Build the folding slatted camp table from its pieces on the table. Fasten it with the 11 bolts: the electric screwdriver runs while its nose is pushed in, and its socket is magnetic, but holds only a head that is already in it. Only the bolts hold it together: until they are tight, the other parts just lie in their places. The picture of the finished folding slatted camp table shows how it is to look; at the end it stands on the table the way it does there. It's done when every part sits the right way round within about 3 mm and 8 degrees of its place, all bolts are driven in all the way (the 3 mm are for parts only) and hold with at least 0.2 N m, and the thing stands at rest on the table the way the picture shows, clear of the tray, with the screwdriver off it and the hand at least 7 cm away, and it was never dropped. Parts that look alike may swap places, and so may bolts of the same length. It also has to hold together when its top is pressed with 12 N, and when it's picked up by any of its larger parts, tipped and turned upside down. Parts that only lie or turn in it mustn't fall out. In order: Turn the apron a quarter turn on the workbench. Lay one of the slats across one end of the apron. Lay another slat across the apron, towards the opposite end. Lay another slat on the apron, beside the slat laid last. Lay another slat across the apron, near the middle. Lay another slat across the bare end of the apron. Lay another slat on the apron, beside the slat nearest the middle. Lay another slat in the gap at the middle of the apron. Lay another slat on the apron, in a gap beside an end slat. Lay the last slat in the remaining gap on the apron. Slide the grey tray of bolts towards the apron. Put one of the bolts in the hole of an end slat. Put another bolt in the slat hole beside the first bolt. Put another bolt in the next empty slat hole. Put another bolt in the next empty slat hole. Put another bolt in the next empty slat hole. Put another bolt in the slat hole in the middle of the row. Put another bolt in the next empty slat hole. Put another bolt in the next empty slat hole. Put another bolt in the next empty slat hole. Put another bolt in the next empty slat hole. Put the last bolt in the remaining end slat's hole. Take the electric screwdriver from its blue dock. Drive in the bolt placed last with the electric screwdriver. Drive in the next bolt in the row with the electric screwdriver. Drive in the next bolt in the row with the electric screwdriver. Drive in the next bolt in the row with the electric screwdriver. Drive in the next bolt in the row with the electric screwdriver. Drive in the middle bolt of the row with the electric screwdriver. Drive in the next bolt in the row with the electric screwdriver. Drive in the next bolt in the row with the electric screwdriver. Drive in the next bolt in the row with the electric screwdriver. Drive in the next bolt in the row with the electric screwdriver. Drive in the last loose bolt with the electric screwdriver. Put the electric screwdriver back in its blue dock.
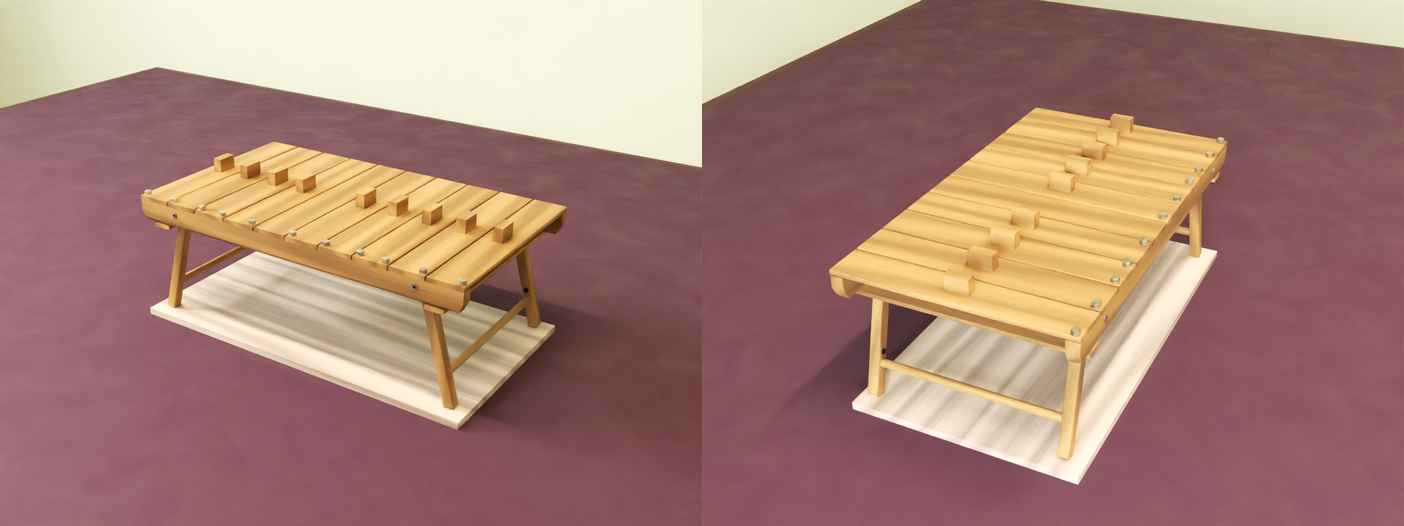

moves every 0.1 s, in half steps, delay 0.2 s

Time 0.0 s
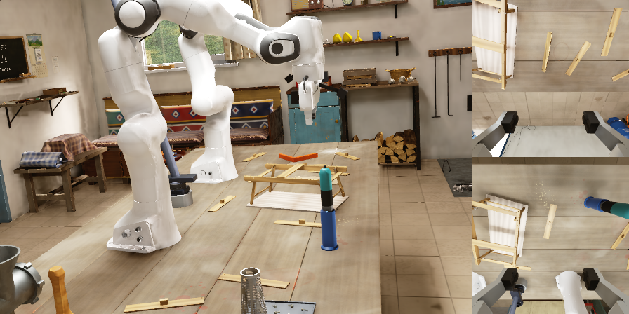C513 R550566638500600500475500403080e435482636 L570564755500600500525500597080e468481810

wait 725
R500500500500500500472
R499504506500496500500 L501502506500498500500
R497508515500492500500 L502502518500492500500
R494518530500482500500 L504506540500484500500
R490530547500472500500 L509510561500474500500
R487540562500464500500 L511516581500468500500
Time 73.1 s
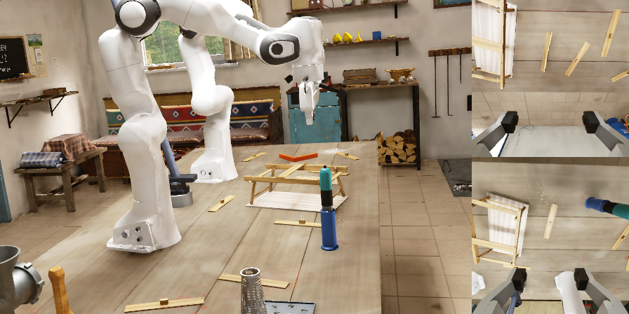C513 R550567640500600500478500402053e435482637 L570564757500600500523500597080e468481810

R486546570500458500500 L513516591500464500500
R485548575500456500500 L514516595500462500500
R485550575500454500500 L515518597500460500500
R485550575500454500500 L514518595500460500500
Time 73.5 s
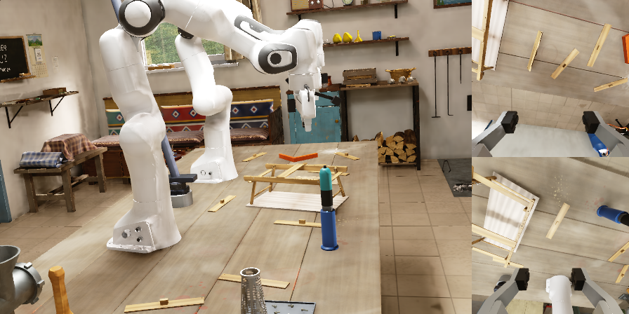C513 R548574649500600500499500400052e436482638 L572566770500600500505500600080e464482812

R485550575500456500500 L513518597502460500500
R485550575502456500500 L512518596502462500500
R485548575502456498500 L514518595500462500500
R485548573500456500500 L514518595500460500500
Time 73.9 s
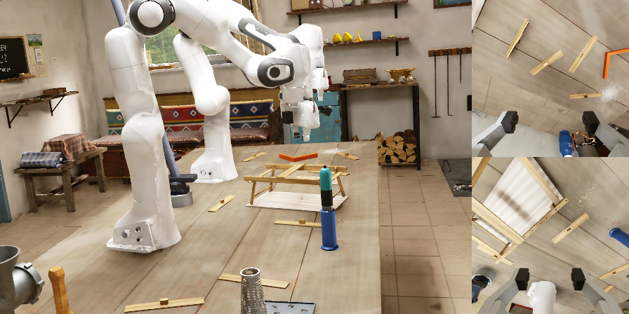C513 R545584665499600499532500405052e441483640 L575570790500600499475501597080e463482812

R486548577500456500500 L514518595502460500500
R485548575502456500500 L513516591502464500500
R485546575502454500500 L512514585502466500500
R488542566502458500500 L510510567500472500500
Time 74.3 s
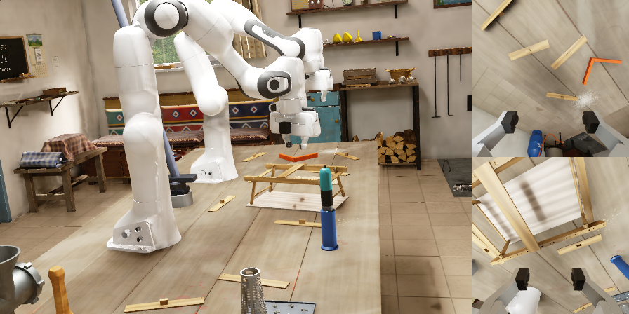C513 R541596683499600499564500423052e448484643 L578574813500600500445500584080e466482812

R488540558500466500500 L505508544500482500500
R492534539500478498500 L503506522502492500500
R494528522502488498500 L502502508502498500500
R499518504502496500500
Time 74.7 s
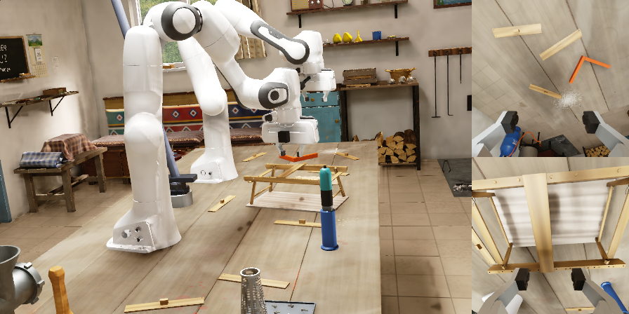C513 R539605697499600499584500446052e456487647 L580577827500600499430500571080e470481813

R500508500
hold
hold
hold
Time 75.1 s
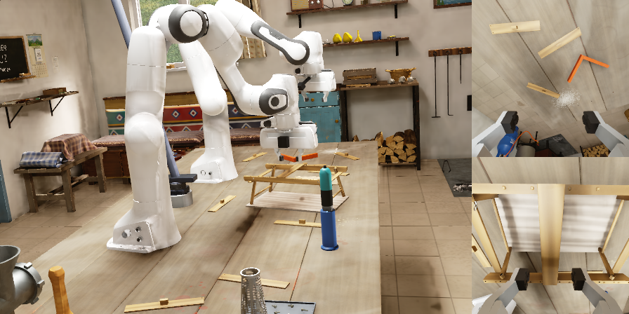C513 R538609700500600500587500451052e459489648 L580577828500600500429500570080e471481813

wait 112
R500504502
R501512504
R503526503
R503542505500502500500
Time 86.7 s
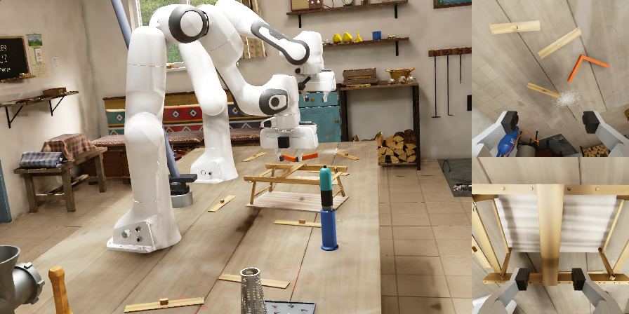C513 R538610700500600500587500451052e459489648 L580577828500600500429500570080e471481813

R503548505
R501538504
R500522502
hold
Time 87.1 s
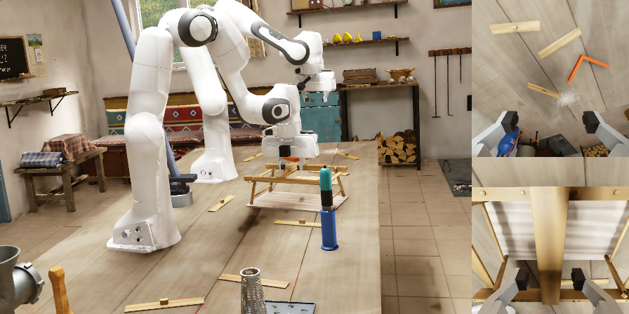C513 R538617701499600500587501450052e465492649 L580577828500600500429500570080e471481813

hold
hold
R500500498500500500460
R500500500500500500460
R500500500500500500460
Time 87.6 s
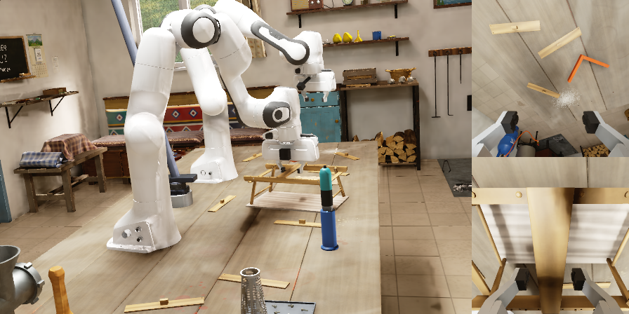C513 R538620701500600500587500450052e467493650 L580577828500600500429500570080e471481813

R500500500500500500460
hold
hold
hold
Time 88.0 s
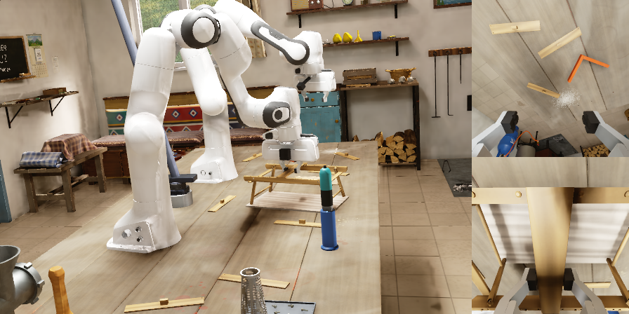C513 R538620701500600500587500450030e467493650 L580577828500600500429500570080e471481813

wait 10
R500496500
R500486500
R500472502500496500500
R500456502500488498500
R498454502500478498500
R497470503500466500500
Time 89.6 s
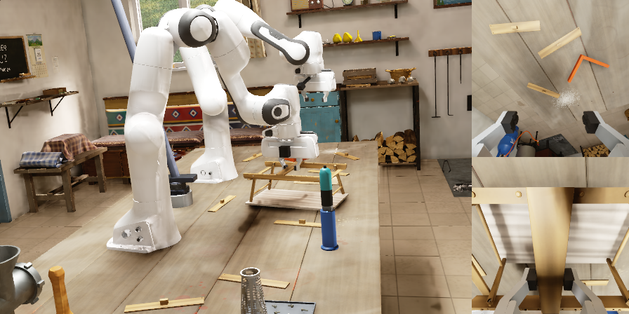C513 R538618701499600500587501451030e465492649 L580577828500600500429500570080e471481813

R495490503500456500500
R493498504500452500500
R493498504498450500500
R495498503498452500500
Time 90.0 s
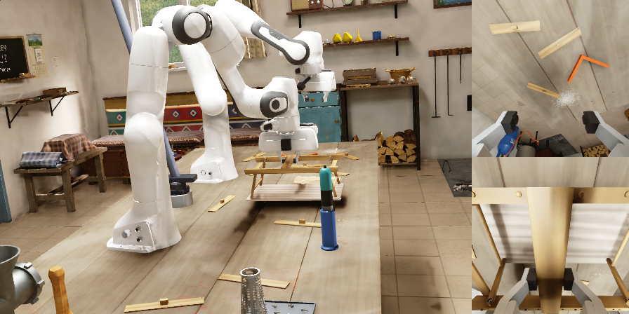C513 R537612702500600500597500474030e461490648 L580577828500600500429500570080e471481813

R493500506500452500500
R493498504500450500500
R493498504500450500500
R495498503500452498500
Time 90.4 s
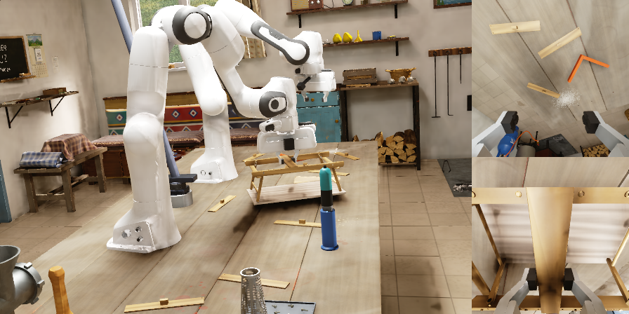C513 R536612703499600500599501516030e461489648 L580577828500600500429500570080e471481813

R493498504500452500500
R493498504500450500500
R493498504500450500500
R493498506500450500500
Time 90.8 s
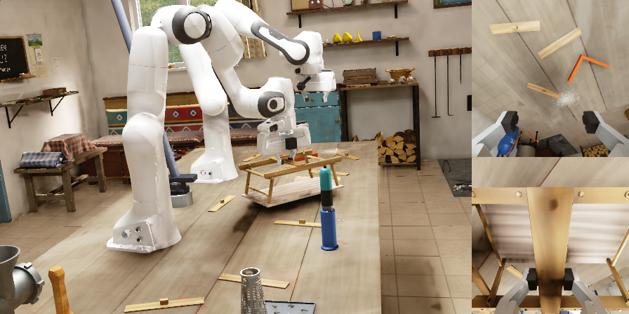C513 R534612703499600500586501551030e461489647 L580577828500600500429500570080e471481813

R495498503500450500500
R493498504500452500500
R493504504500456500500
R497518503502466500500
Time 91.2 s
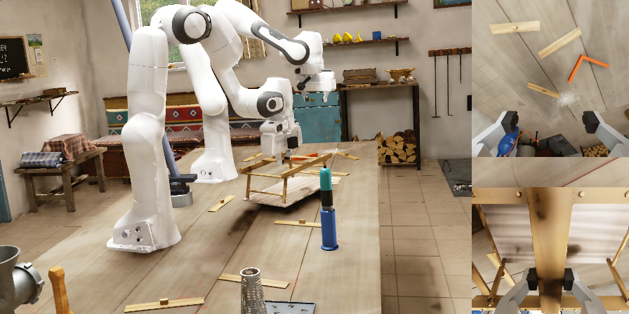C513 R533612704499600499564501577030e461489647 L580577828500600500429500570080e471481813

R496532501500476500500
R498534500500488500500
R500528502
R500516500
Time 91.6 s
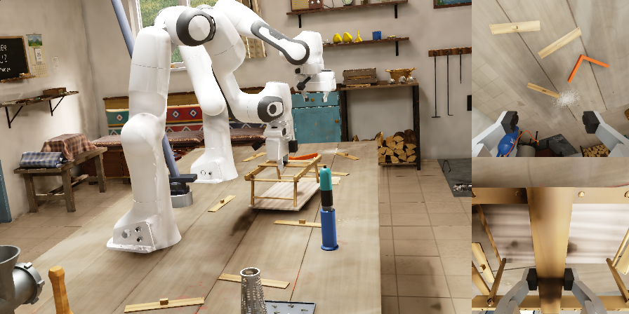C513 R532615705499600500541501591030e464490646 L580577828500600500429500570080e471481813

R500508500
R500502500
R500504500500498500500
hold
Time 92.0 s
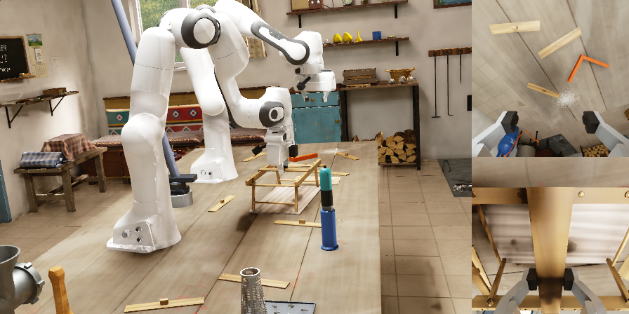C513 R532620705500600500539500592030e467492647 L580577828500600500429500570080e471481813

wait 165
R500504500500498500523
hold
hold
hold
hold
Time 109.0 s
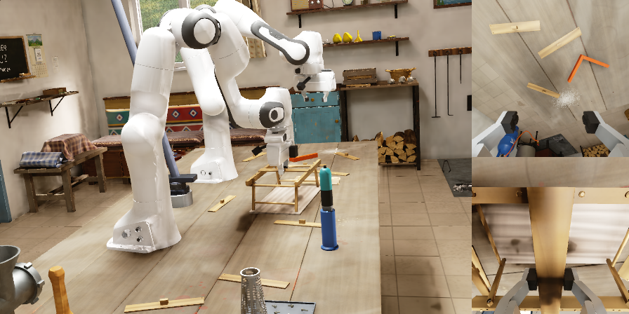C513 R532620705500600500539500592035e467492647 L580577828500600500429500570080e471481813

hold
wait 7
R500498500 L500500500500500500466
R500490500 L500504492500502502500
R499478496 L500512480500508502500
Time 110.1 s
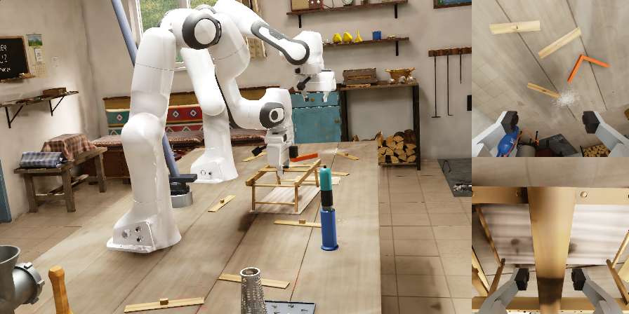C513 R532620705500600500538500592053e468493647 L580577828500600500429500570080e471481813

R501462485500502500500 L501524459501516504500
R500450471500504500500 L502532442504524507500
R501452447500506500500 L503540428504530509500
R502460424500508500500 L504544421502534510500
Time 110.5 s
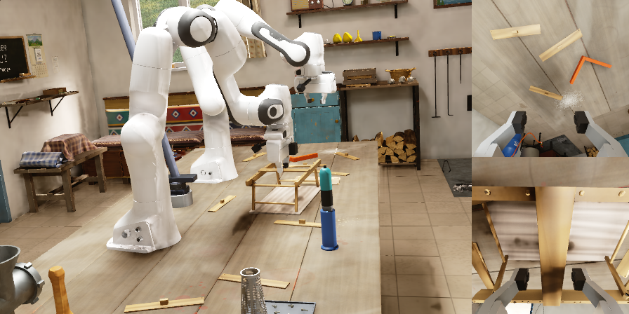C513 R532616704500600500538500592053e464490646 L581579824499600501433499574052e472481812

R503468409500510502500 L502548416502534510500
R502470405500512502500 L502548414502534510500
R502470403498512500500 L500548416501534512500
R502470403498512500500 L501548418499534513500
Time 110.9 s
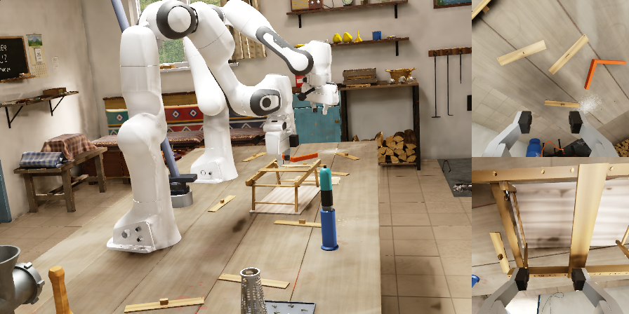C513 R532607689500600500543500590053e451485644 L581589807492600504453492588046e480482810

R502470403498512500500 L501546418499534513500
R502470403498512500500 L500546416498534511500
R504468405498510500500 L502546416498534511500
R504468403500512502500 L505546417497534513500
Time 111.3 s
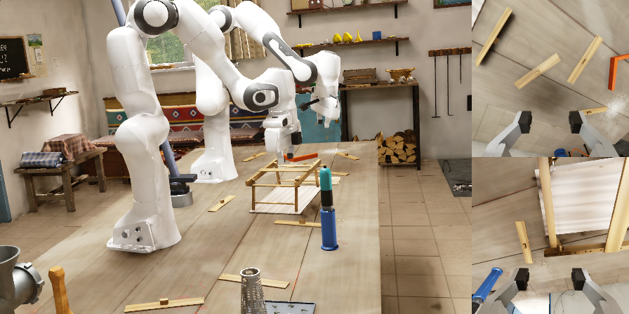C513 R533601669500600500551500586053e440483643 L582599790484598508477489597046e491484806

R504470403500512502500 L503546418497534513500
R504470403498512500500 L503546418497534513500
R502470403498512500500 L502548414495534513500
R502468403498512500500 L502548416495532513500
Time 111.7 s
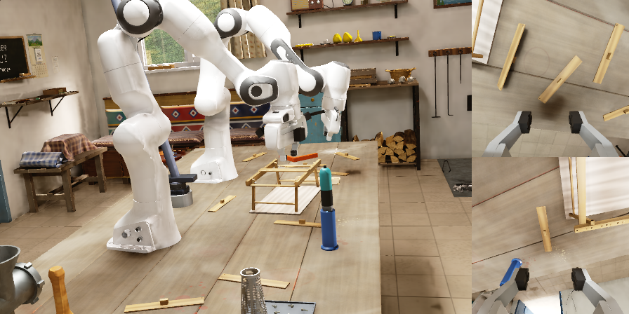C513 R533595651500600501557500582053e432482641 L582607775478597511500489599046e503488799

R502468405498512500500 L502548416495532513500
R502468405500510500500 L503546418495532513500
R503470411500510500500 L503546430494526511500
R502476422498510500500 L502544444494518510500
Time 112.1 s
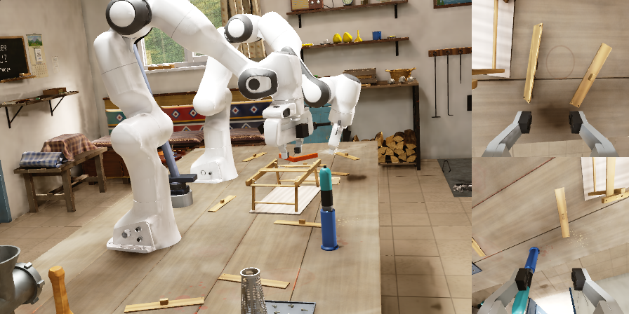C513 R534588629500600500564500576053e429481640 L583618754471594515528494596046e515495791

R502482442498508500500 L502540469497510505500
R500490463 L499532488
R501494484 L500518498
L500506500498500500500
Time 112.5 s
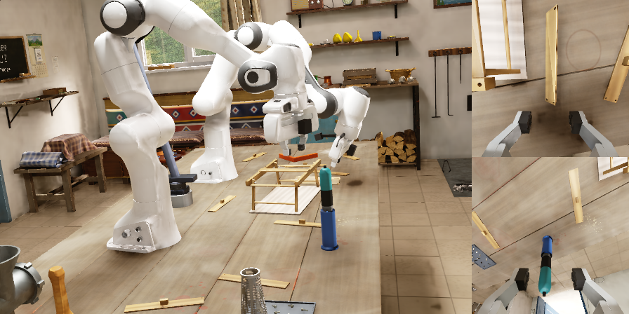C513 R534583612500600500569500572053e429481638 L583628743466593517543499590046e524504786

R500500500
hold
hold
hold
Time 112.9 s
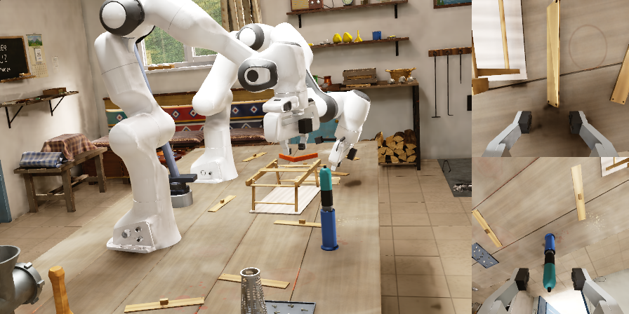C513 R534582610500600500570500572053e429481638 L583630742466593516543500590046e525505785

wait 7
L502506500500500500503
L502516500
L500534500
L500554500500500498495
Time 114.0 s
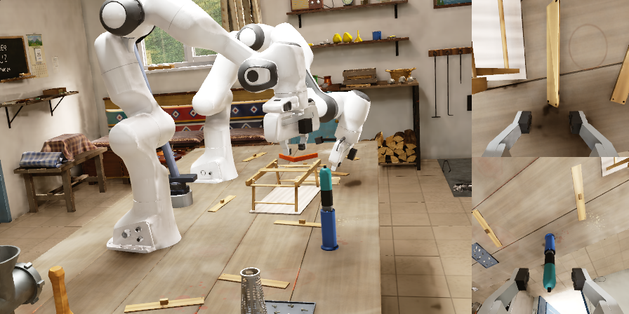C513 R534582610500600500570500572053e429481638 L583631742466593516543500590049e525505785

L500562500
L500550500500500500500
L500528500
L500512500
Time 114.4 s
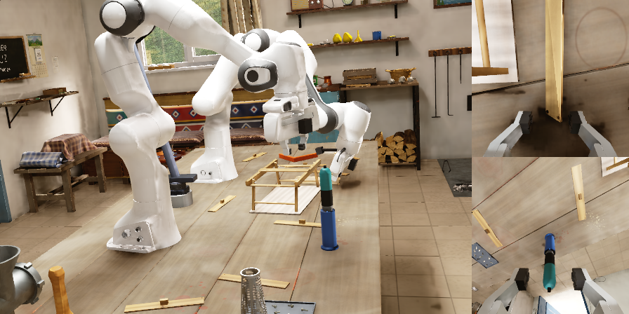C513 R534582610500600500570500572053e429481638 L583640742466593516543500590044e529510783

hold
hold
L500500500500500500460
L500500500500500500460
L500500500500500500460
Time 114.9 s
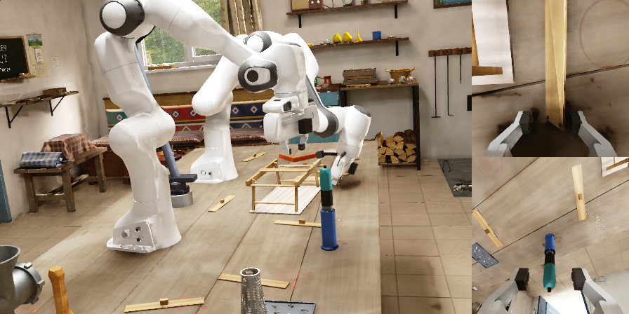C513 R534582610500600500570500572053e429481638 L583644742466593516543500590044e531512782

L498500500500500500471
hold
hold
hold
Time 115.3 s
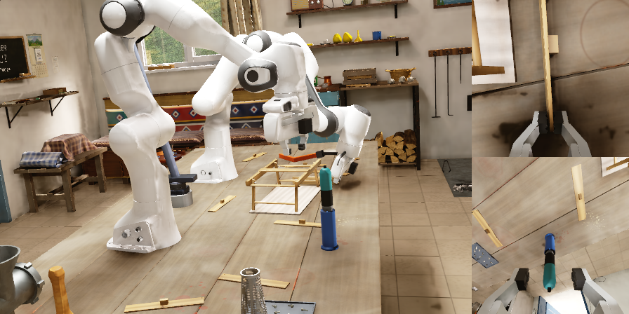C513 R534582610500600500570500572053e429481638 L583643742466593516543500590003e531512782

hold
L500502502
hold
L500500502
L500498502
hold
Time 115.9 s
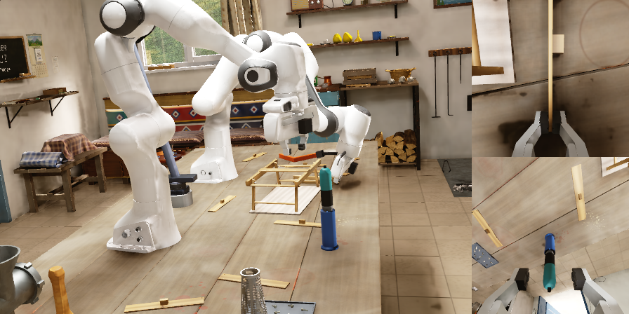C513 R534582610500600500570500572053e429481638 L583643742466593516543500590004e531512782

hold
hold
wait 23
L500492500
L500480500
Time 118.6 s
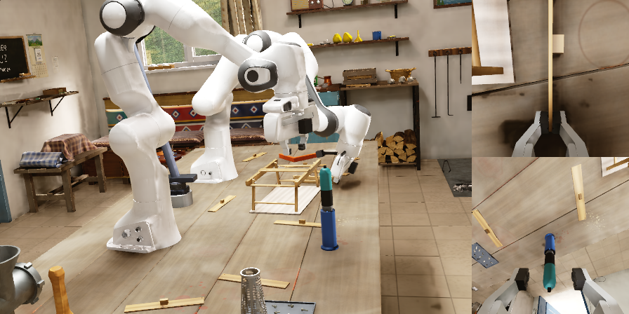C513 R534582610500600500570500572053e429481638 L583643742466593516543500590004e531512782

L497456497498502498500
L495432495497506497500
L487412488493512495500
L480406482489518494500
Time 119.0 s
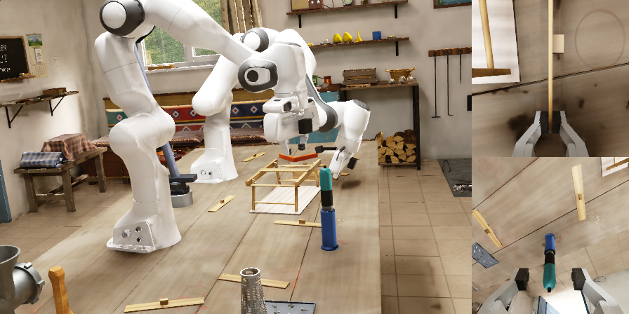C513 R534582610500600500570500572053e429481638 L583637742467593515544501590004e529509783

L473404479486524491500
L473404477485526489500
L473404477485526489500
L473404477487526488500
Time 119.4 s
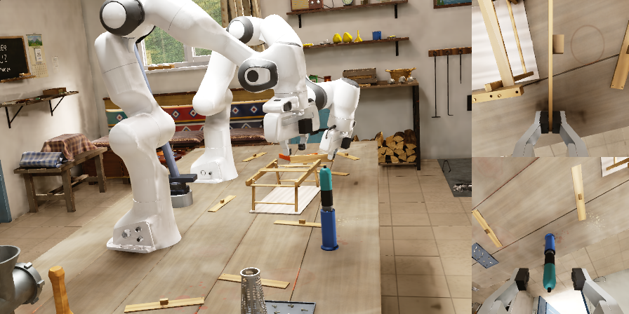C513 R534582610500600500570500572053e429481638 L578617738475596512557505582004e516497788

L472406475487528486500
L471410471487530486500
L472422463486534485500
R500500500500500500484 L473436453486538481500
